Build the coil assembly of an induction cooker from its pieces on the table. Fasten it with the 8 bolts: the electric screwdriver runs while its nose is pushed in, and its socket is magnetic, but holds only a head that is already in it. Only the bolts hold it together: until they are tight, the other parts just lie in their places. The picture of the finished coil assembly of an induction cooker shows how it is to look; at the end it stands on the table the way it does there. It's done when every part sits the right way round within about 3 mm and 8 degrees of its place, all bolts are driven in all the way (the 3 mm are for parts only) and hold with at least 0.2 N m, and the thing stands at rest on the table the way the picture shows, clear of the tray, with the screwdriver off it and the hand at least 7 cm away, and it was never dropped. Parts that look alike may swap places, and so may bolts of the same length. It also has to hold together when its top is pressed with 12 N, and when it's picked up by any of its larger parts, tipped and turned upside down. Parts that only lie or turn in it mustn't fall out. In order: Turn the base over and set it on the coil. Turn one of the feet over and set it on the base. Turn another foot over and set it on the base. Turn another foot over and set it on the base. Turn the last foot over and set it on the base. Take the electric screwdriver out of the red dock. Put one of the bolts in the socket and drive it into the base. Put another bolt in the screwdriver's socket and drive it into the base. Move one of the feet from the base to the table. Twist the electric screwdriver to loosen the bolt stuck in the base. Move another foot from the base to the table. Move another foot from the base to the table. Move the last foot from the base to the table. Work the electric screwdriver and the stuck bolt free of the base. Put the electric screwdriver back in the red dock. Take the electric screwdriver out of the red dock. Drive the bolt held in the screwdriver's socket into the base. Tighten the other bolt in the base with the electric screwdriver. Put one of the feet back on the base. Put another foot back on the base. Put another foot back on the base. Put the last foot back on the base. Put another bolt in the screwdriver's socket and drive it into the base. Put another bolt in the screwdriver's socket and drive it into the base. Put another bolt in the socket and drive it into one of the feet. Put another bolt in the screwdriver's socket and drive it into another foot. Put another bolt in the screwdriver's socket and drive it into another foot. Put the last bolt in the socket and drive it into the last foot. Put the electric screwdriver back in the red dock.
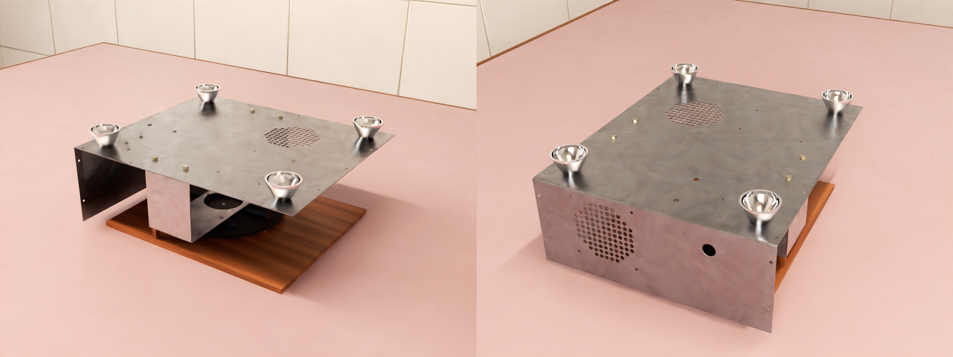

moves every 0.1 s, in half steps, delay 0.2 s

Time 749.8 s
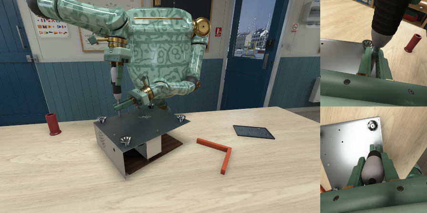C521 R458531390487598487428500569031e396460408 L455555388418526449447500585010e547549471

hold
hold
hold
hold
hold
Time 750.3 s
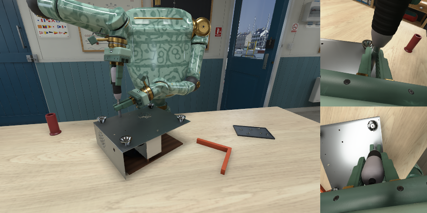C521 R458531390487598487428500569031e396460408 L455555388418526449447500585010e547549471

hold
hold
hold
hold
hold
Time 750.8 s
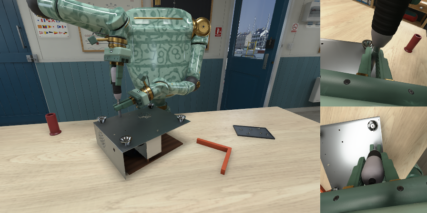C521 R458531390487598487428500569031e396460408 L455555388418526449447500585010e547549471

hold
hold
hold
R500500500 L500500500500500500516
hold
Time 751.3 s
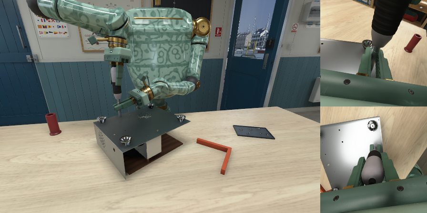C521 R458531390487598487428500569031e396460408 L455555388418526449447500585010e547549471

hold
L500498500
hold
hold
hold
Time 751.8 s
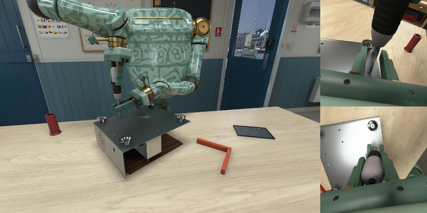C521 R458531390487598487428500569031e396460408 L455555388418526449447500585026e547549471

hold
hold
hold
hold
hold
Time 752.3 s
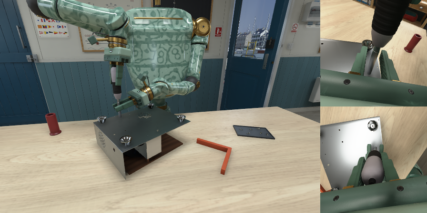C521 R458531390487598487428500569031e396460408 L455555388418526449447500585026e547549471

hold
hold
hold
hold
hold
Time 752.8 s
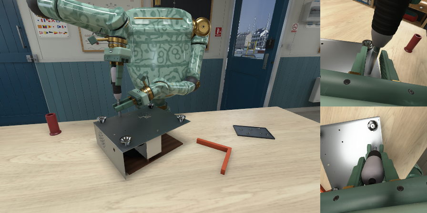C521 R458531390487598487428500569031e396460408 L455555388418526449447500585026e547549471

hold
hold
hold
hold
hold
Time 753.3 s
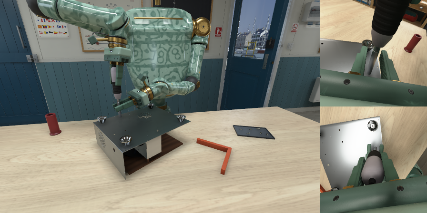C521 R458531390487598487428500569031e396460408 L455555388418526449447500585026e547549471

hold
hold
hold
hold
hold
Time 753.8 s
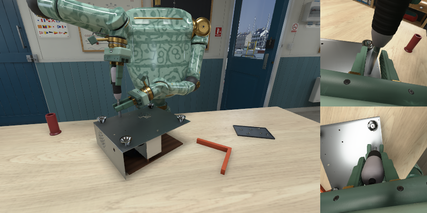C521 R458531390487598487428500569031e396460408 L455555388418526449447500585026e547549471

hold
R500498500
hold
hold
R500496500
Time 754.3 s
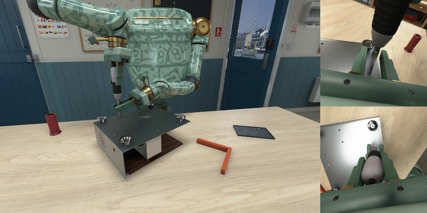C521 R458531390487598487428500569031e396460408 L455555388418526449447500585026e547549471

hold
hold
hold
hold
hold
